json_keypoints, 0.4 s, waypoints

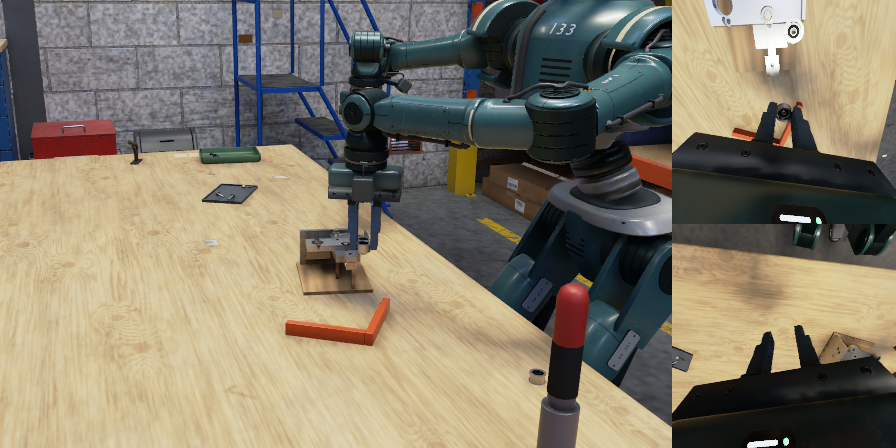R 367 -211 930, 1 0 -100, -32 95 0, 30. L 491 113 867, 0 0 -100, -89 46 0, 21. Base. Camera 911 1180 1267, -31 -90 -31, -95 33 1
{"right": {"points": [366.0, -211.3, 1049.7, 375.0, -234.8, 929.8, 359.0, -187.6, 929.7]}, "left": {"points": [490.6, 113.8, 986.8, 472.5, 122.8, 866.8, 508.7, 104.1, 866.8]}, "base": [0.0, 0.0, 0.000]}

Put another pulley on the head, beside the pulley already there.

{"right": {"points": [342.4, -276.1, 1062.7, 350.8, -300.0, 942.8, 334.8, -252.8, 942.7]}, "left": {"points": [489.7, 57.3, 986.8, 481.2, 60.7, 866.8, 499.3, 51.7, 866.9]}, "base": [0.0, -0.2, 0.000]}
